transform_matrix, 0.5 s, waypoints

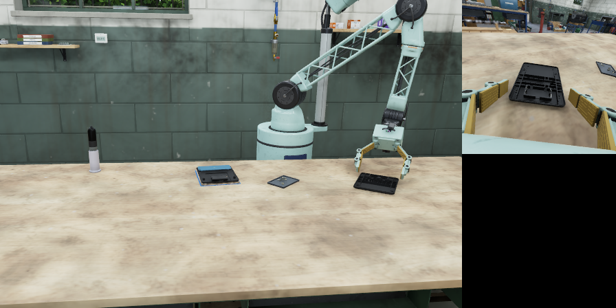R 573 154 33, 61 -60 -52, -70 -71 0, 160. Base. Camera 1873 -915 580, -91 30 -29, 31 95 2
matrix: 0.373 -0.703 0.606 0.573 -0.366 -0.711 -0.600 0.154 0.853 0.003 -0.523 0.033; gripper: 0.160
base: 0.000 0.000 0.000

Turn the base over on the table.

matrix: 0.368 -0.703 0.608 0.574 -0.375 -0.711 -0.595 0.154 0.851 -0.009 -0.526 0.021
base: 0.000 0.001 0.000
